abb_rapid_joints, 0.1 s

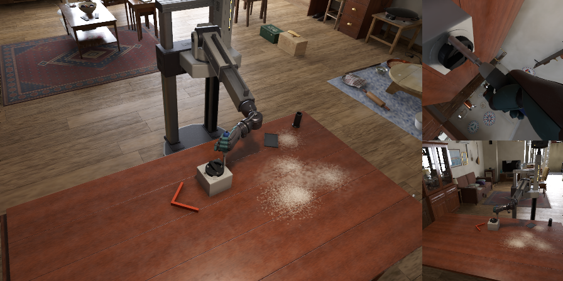R joints 9 80 219 -81 -72 2, 729 -327 1000, -48 -87 -12, 87 -46 -18, 0, tips 35 65 101, 19 35 79, 5 29 74, -8 26 68, -20 28 65. Torso joints 678. Base. Camera 1615 -844 1919, -65 38 -66, 47 88 3
MoveAbsJ [8.8,80.1,219.1,-80.9,-71.5,2.4], vmax, fine, tool0;
g_MoveTo 0.0;
Set_thumb [34.8,65.4,101.5];
Set_index [19.2,34.6,78.8];
Set_middle [5.3,29.1,74.2];
Set_ring [-8.3,25.8,68.4];
Set_little [-19.9,28.0,65.0];
Set_torso [678.0];
Set_base [0.0,0.0,0.0];

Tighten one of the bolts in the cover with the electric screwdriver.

MoveAbsJ [8.8,79.9,220.0,-81.2,-71.5,2.4], vmax, fine, tool0;
Set_thumb [33.8,68.4,100.5];
Set_index [19.2,33.2,76.2];
Set_middle [5.2,28.9,74.4];
Set_ring [-8.3,25.4,67.7];
Set_little [-18.4,29.2,50.1];
Set_base [-0.1,0.0,0.0];
